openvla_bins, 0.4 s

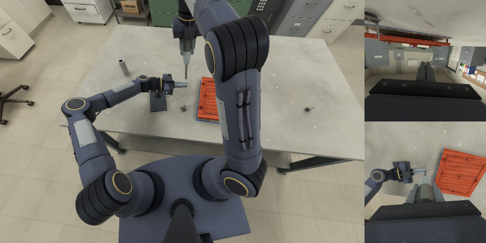R 20 -299 589, 0 46 89, 99 -12 7, 34. L 16 -205 771, 97 -4 22, -14 -88 45, 2. Base. Camera 689, 0 -45 -89

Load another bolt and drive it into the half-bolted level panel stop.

132 138 146 128 128 128 2 128 128 128 128 128 128 0 128 128 128
